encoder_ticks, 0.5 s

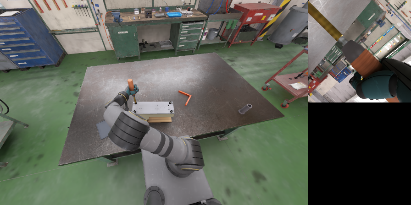R joints -76 44 -39 100 -72 66 45, 500 141 1060, 22 -97 -7, 97 22 -3, 0, tips 30 55 85, 17 30 59, 5 29 58. Torso joints 580. Base. Camera 11 145 1543, 58 -12 -80, -20 -98 0
1183,2544,1609,3187,1234,2797,2557,0,30,55,85,17,30,59,5,29,58,580,0,0,2048

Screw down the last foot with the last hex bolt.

1184,2551,1610,3185,1233,2797,2558,0,29,59,83,18,38,46,5,39,46,580,0,0,2048
